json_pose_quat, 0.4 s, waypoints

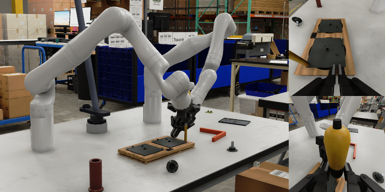R 463 103 918, -43 75 -49, 87 50 0, 31. L 381 137 808, -1 -71 -70, -100 1 0, 5. Camera 1469 -1156 1275, -69 70 -18, 71 71 1
{"right": {"position": [0.463, 0.103, 0.918], "rotation": [0.435, -0.431, -0.749, -0.253], "gripper": 0.031}, "left": {"position": [0.381, 0.137, 0.808], "rotation": [0.275, 0.648, -0.656, 0.271], "gripper": 0.005}}

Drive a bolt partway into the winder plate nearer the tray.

{"right": {"position": [0.463, 0.102, 0.917], "rotation": [0.438, -0.433, -0.748, -0.250], "gripper": 0.000}, "left": {"position": [0.382, 0.137, 0.801], "rotation": [0.272, 0.651, -0.656, 0.268], "gripper": 0.007}}
